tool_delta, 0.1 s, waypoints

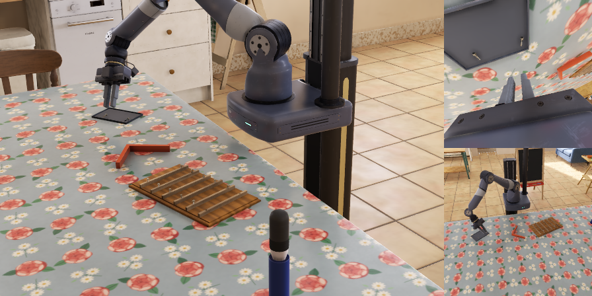R -392 703 2025, -11 80 -59, 91 -16 -39, 16. Base. Camera 773, -1 40 92, 100 3 0

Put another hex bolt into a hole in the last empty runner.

R523466479514492499500 B500500500
